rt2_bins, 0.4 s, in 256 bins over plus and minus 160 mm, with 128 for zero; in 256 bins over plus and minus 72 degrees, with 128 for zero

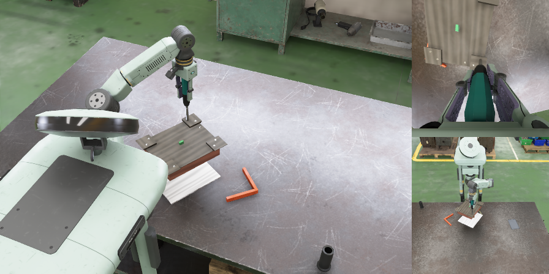R 745 22 327, -1 -1 -100, 38 93 -1, 27. Base. Camera -530 -610 1448, 67 29 -69, 39 -92 -1

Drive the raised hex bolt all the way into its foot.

0 128 128 121 128 128 128 255 128 128 128
